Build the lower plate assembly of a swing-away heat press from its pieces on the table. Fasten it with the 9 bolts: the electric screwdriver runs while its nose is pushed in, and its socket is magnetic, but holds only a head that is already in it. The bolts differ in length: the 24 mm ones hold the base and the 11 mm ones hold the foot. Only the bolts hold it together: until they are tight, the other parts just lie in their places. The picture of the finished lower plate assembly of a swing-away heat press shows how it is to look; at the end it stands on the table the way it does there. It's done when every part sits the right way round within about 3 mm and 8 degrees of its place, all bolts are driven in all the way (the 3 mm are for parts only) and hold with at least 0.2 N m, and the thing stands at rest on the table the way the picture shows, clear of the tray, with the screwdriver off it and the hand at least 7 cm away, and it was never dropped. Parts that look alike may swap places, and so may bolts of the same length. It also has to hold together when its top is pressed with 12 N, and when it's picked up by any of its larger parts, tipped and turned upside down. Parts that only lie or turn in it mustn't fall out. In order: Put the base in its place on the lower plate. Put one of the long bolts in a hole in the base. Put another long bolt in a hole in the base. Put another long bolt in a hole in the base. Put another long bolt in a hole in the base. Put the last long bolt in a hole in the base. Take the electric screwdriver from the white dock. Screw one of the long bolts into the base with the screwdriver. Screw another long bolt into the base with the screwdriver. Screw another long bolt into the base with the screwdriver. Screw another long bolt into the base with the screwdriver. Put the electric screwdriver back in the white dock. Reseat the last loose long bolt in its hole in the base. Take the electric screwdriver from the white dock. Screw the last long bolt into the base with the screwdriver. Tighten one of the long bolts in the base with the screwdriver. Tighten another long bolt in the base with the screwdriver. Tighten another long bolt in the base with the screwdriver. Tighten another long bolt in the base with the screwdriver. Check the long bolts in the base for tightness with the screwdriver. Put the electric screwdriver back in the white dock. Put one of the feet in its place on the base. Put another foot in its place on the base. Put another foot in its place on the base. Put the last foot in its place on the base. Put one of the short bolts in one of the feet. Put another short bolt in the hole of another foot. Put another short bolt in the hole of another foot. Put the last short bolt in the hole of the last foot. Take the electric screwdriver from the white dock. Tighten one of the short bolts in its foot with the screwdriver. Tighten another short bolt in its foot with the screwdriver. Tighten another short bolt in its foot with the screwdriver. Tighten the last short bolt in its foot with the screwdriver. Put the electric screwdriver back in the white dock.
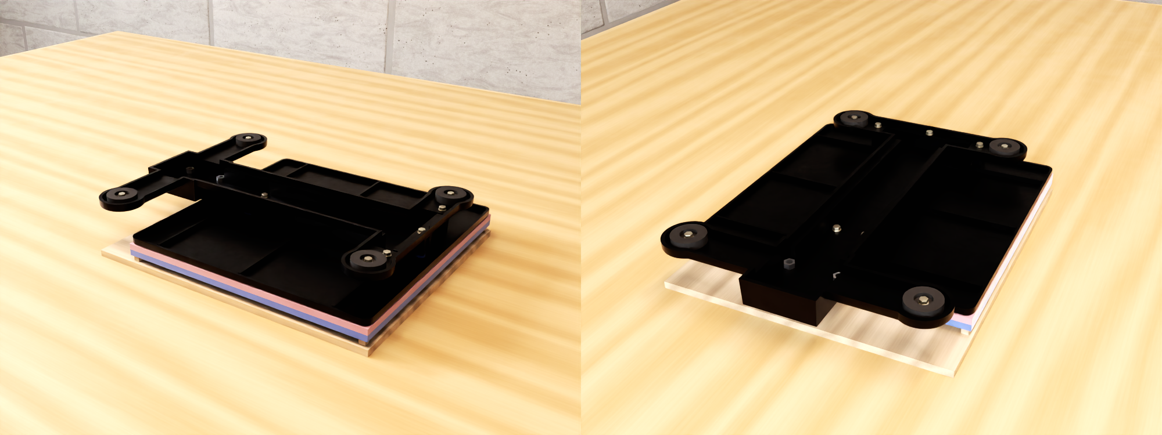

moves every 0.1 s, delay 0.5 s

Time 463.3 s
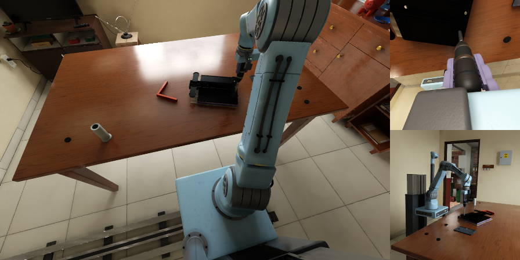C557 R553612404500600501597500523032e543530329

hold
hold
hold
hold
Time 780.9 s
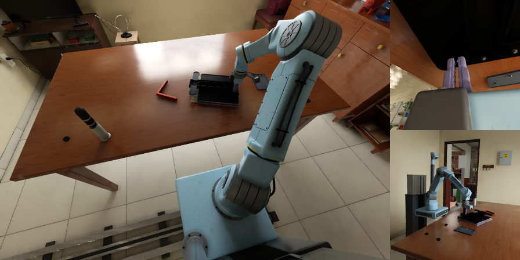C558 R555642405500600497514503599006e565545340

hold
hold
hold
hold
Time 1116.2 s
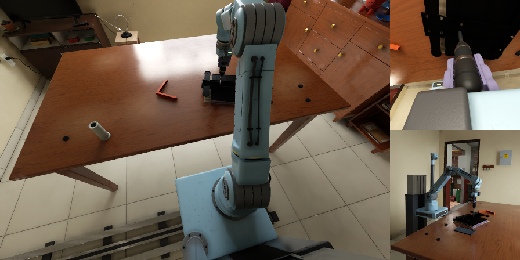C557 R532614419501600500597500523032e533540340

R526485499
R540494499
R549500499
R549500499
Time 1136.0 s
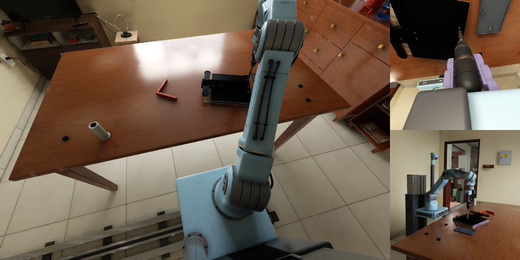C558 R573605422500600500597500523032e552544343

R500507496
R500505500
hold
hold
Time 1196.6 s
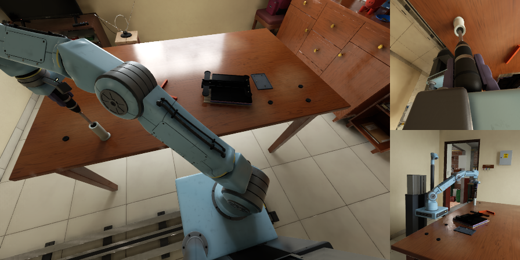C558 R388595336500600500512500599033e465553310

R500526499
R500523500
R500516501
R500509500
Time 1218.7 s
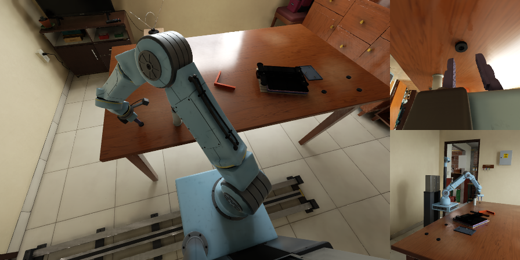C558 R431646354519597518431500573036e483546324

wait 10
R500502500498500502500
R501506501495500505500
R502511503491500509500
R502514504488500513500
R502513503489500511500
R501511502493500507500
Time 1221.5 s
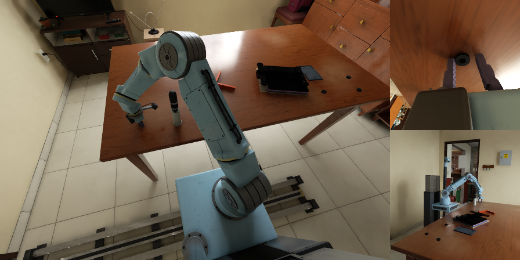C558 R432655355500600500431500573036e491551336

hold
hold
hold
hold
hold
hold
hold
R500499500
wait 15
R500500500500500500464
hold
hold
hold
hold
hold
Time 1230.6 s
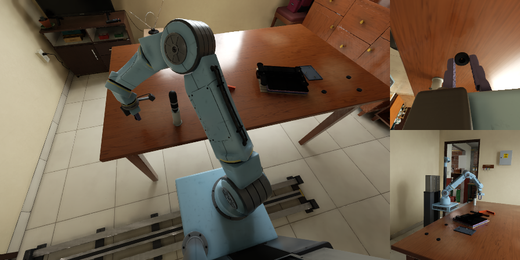C558 R432632355500600501431500573025e497541330

R521459509499512500500
R533476515499520500500
R542493519500526499500
R547505521500528499500
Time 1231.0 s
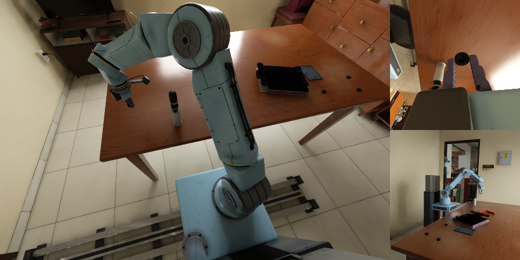C558 R433609355500600501432499574025e503534323

R548509520500528500500
R548510519500529500500
R548510519500529500500
R548510520500528500500
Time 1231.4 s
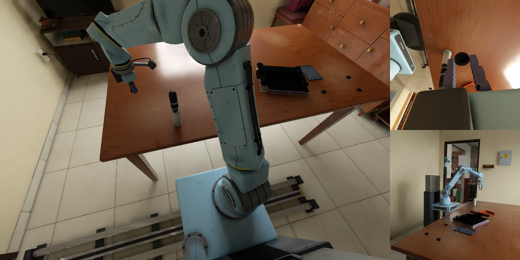C558 R445601361500600500454500589025e511528318

R549510520500528500500
R548509520500528499500e516498502
R547510519500528499500
R547511519500528500500
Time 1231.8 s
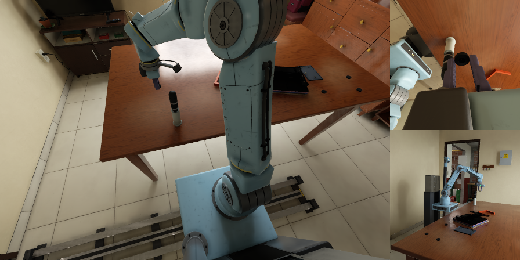C558 R466605369500600500495500600025e520524315

R547510519500528500500
R547510520500529500500
R547511520500528500500
R548512520500528500500
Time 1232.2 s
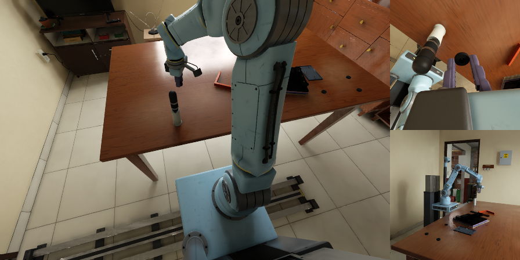C558 R487609378500600500537500593025e526523315

R548511521500527499500
R547511521500525499500
R548511521500522500500
R548511520500519500500
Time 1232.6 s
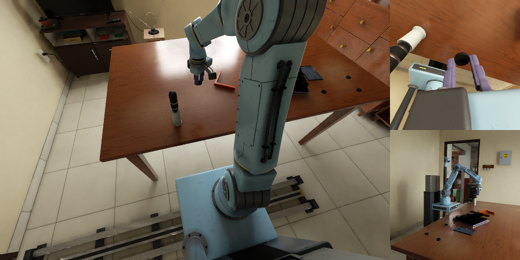C558 R510614387500600499576501565025e532524318

R547510520500517500500
R547510519500514499500
R547510519500511499500
R547510519500509500500
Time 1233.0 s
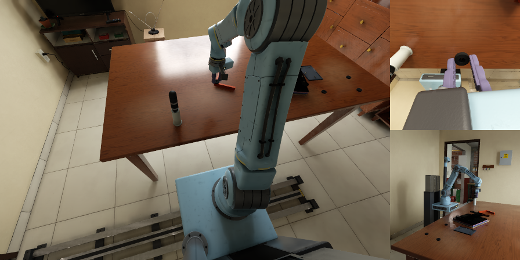C558 R529619395500600499593500537025e537528324

R548511520499508500500
R548512520499507500500
R547511521500507500500
R549510520500507500500
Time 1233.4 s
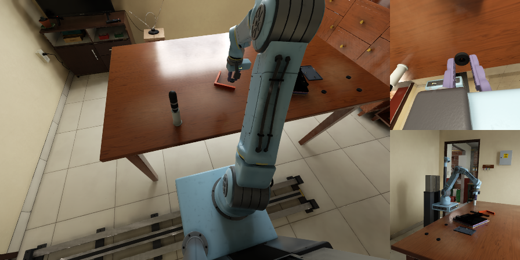C558 R551623404500600499599500515025e544533332

R548511520500508500500
R548511520500508500500
R546511519499507500500
R539514516499506500500
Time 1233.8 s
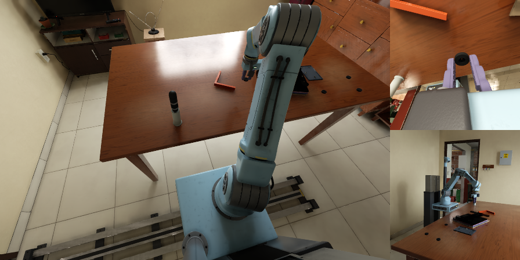C558 R570628412500600498600500505025e553542341

R530519513500505499500
R516517507
R505514502
R500508500
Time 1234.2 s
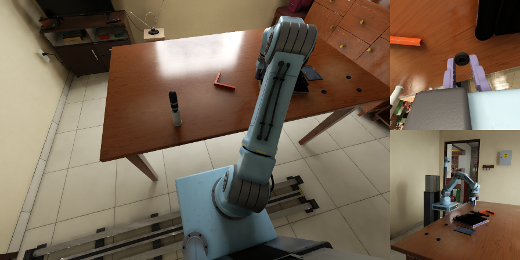C558 R590632420499600497600501494025e563555350

hold
hold
R500500500
hold
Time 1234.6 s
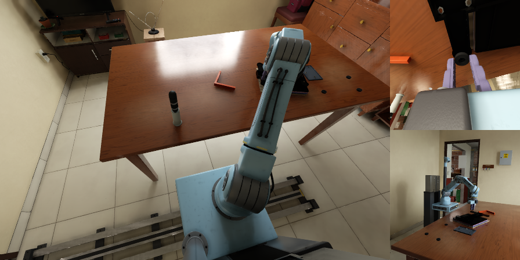C558 R599639424500600496599500489025e568563354

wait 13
R500503499
R500506499
R500506499
R500505500
R500504500
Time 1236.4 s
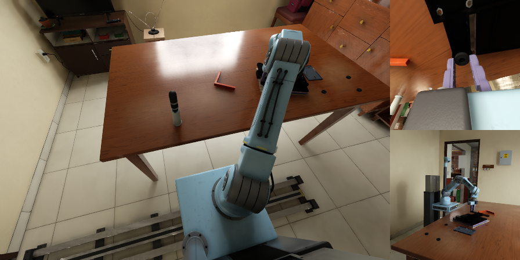C558 R599640424500600497599500490025e568563354

R500504500
R500502500
hold
hold
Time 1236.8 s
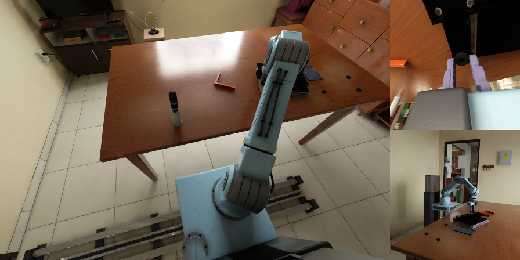C558 R599643423500600497599500490025e568564354

hold
hold
hold
hold
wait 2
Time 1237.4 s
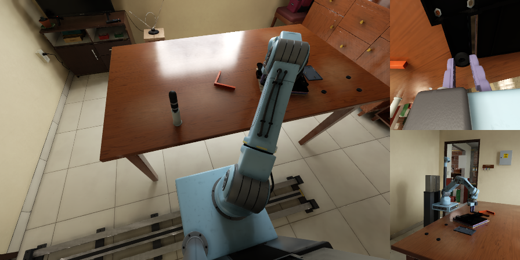C558 R599643423500600497599500490025e569564354

hold
hold
R500501500500501500514
R500501500500501500508
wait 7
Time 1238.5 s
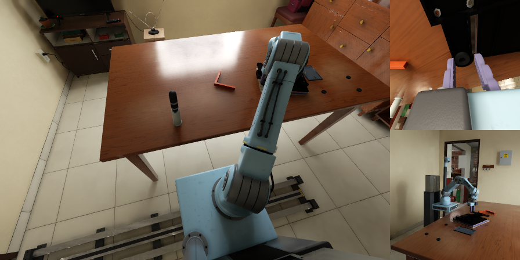C558 R599643423500600497599500489033e569564354

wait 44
R500500500
R499498500
R499494500
R499487500
R499484500
R500487500
R500492500
hold
R500498500
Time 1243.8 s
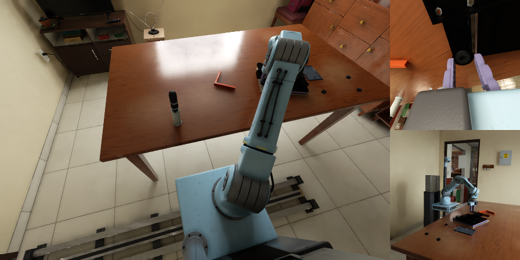C558 R598640423500600497599500489033e568563354

hold
hold
hold
hold
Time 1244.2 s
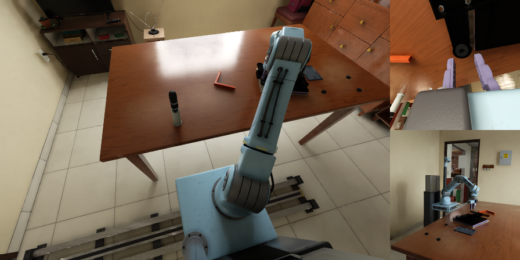C558 R598637423500600497599500489033e568562353

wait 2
B500496500
B500489500
B500482500
B500475500
B500468500
B500462500
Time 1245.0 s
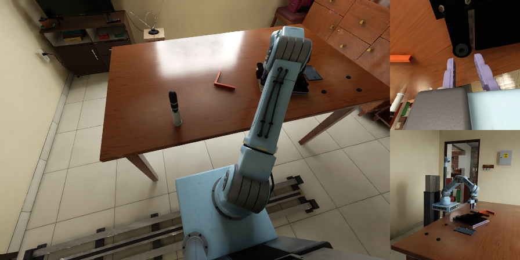C558 R598636423500600497599500489033e568562353

B500457500
B500451500
B500446500
B500442500
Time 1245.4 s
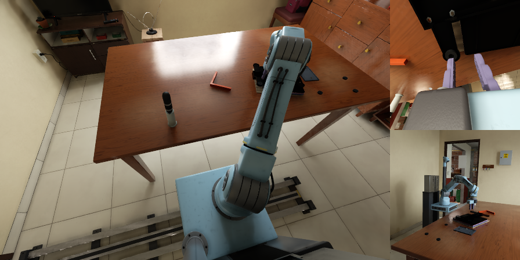C558 R598636423500600497599500489033e566562352

B500439500
B500435500
B500432500
B500430500
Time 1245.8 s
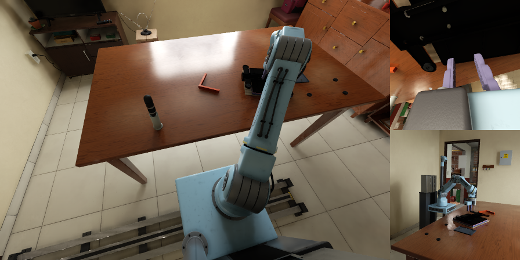C558 R598636423500600497599500489033e565562352

B500430500
B500430500
B500429500
B500431500
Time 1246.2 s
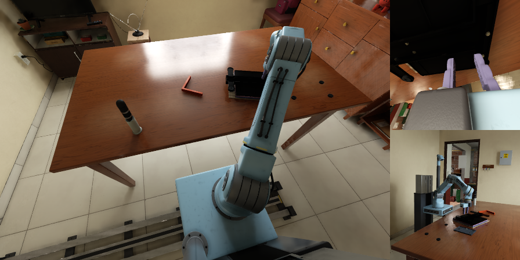C558 R598636423500600497599500489033e568562353

B500433500
B500435500
B500439500
B500442500
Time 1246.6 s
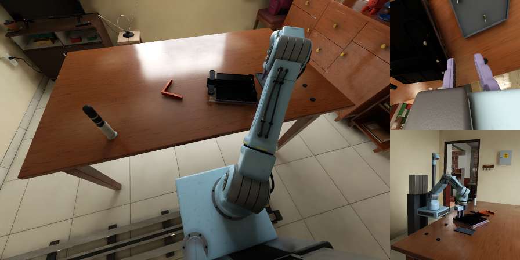C558 R598636423500600497599500489033e567562353

B500447500
B500453500
B500459500
B500464500
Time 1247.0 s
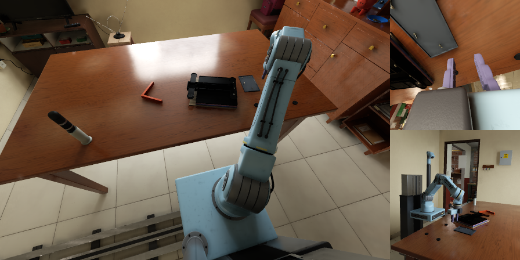C558 R598636423500600497599500489033e568562353

B500469500
B500476500
B500483500
B500491500
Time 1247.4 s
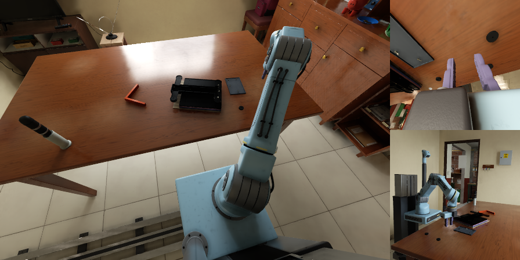C558 R598636423500600497599500489033e566562353

hold
hold
hold
hold
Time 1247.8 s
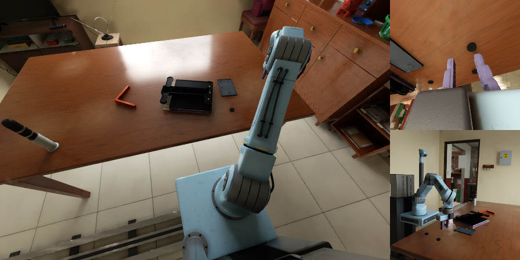C558 R598636423500600497599500489033e567562353

hold
hold
hold
hold
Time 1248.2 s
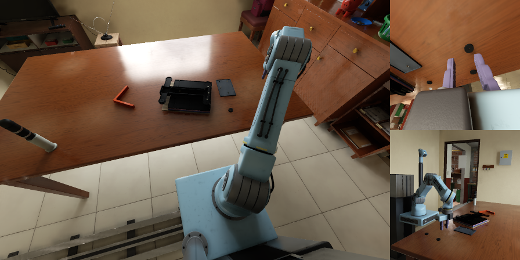C558 R598636423500600497599500489033e568562353

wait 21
R500501496498499500500
R501503490494497500503
R502508480488494501500
R503513468482491501500
R504516459477488500500
R504516454473486499500
R505516454473486497500
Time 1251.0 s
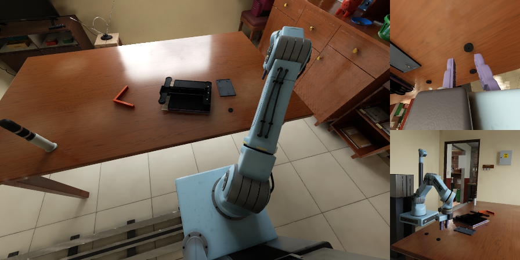C558 R599637420500600491600499492037e568562353

R505514458475487496500
R503509469481491497500
R502506481488494498500
R502503489493496498500
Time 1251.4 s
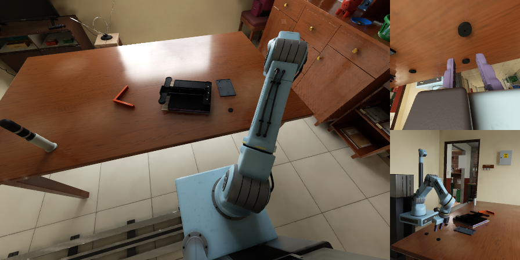C558 R600644403505590457599500510036e567565356

hold
hold
R500500500
hold
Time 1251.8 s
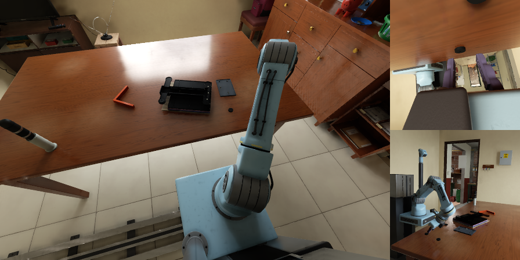C558 R601648392514578439598500522036e563568358

hold
hold
hold
hold
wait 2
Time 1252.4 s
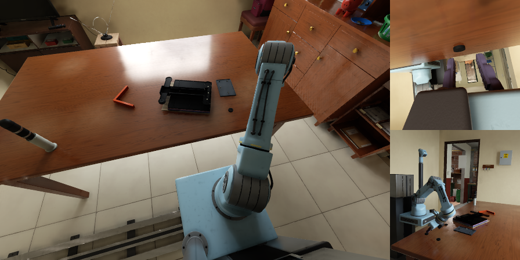C558 R602648390515577438597499523036e562568359

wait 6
R500501498499500500500
R500502494495500499500
R501505490490500498500
R502507485485500497500
R502509483484500496500
R501509488488500497500
R500508493493500498500
R501506497
R500505499
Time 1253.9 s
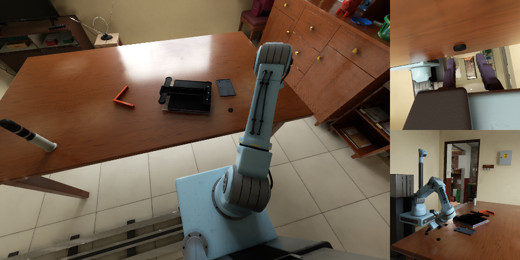C558 R602650386517567428597500523036e561572361

R500504500
hold
hold
hold
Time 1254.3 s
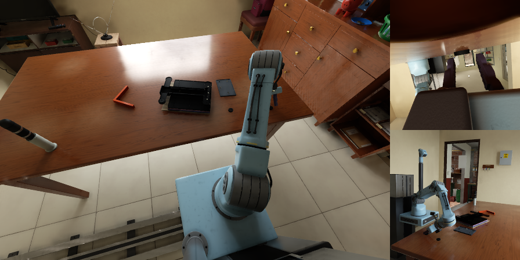C558 R602653382519557420597499523036e560578364

hold
hold
R500500500500500500464
hold
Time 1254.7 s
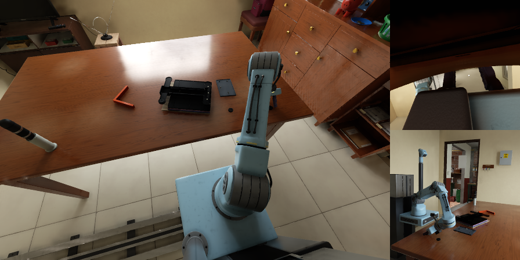C558 R602654382519557420597499523036e560579364

hold
hold
hold
hold
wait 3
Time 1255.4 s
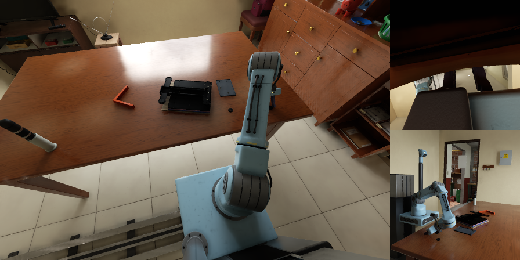C558 R602654383519557420597499523026e560579364

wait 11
R500498500
R500494500
R500489500502500501500
R500488500510500503500
R501491499519500505500
R501497499526500506500
R500502500529500507500
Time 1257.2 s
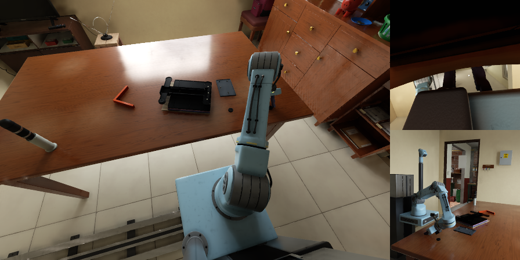C558 R602653382519557420597499523026e560578364

R499503500531500507500
R500503500532501507500
R500502501531501508500
R500501501531500508500
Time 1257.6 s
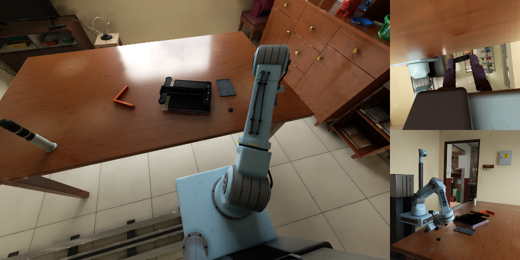C558 R602650382516572433597500523026e563564356

R500501501531500508500
R500500501530500507500
R501500501526500506500
R500499500523500506500
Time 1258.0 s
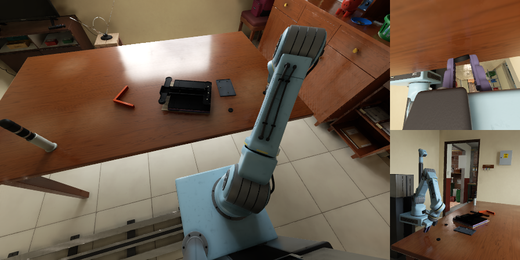C558 R602651382507596472597500523026e570547340

R500500500521499505500
R501500500520499505500
R500500501519500505500
R501501500517500505500
